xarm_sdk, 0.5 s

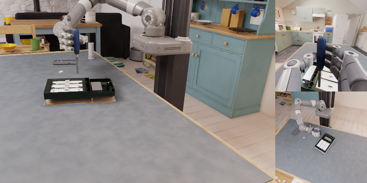R 564 177 241, -5 100 -3, 100 5 0, 21, tips 0 -24 175, 30 20 178, 0 20 178, -30 21 178. Base. Camera 809 1403 490, -40 -84 -37, -91 41 5
arm.set_servo_cartesian([563.8, 176.7, 240.9, -173.1, -88.1, 85.8])
arm.set_gripper_position(118)
arm.move_thumb(0.0, -24.0, 175.4)
arm.move_index(30.3, 20.3, 177.8)
arm.move_middle(0.0, 20.4, 178.0)
arm.move_ring(-30.3, 20.5, 178.1)
base.move(0.0, 0.0, 0.0)

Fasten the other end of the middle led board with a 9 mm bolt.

arm.set_servo_cartesian([543.8, 63.3, 232.3, -165.0, -88.2, 75.4])
arm.set_gripper_position(34)
arm.move_thumb(0.0, -5.6, 168.5)
arm.move_index(30.3, 9.6, 174.2)
arm.move_middle(0.0, 9.7, 174.9)
arm.move_ring(-30.3, 8.9, 174.9)
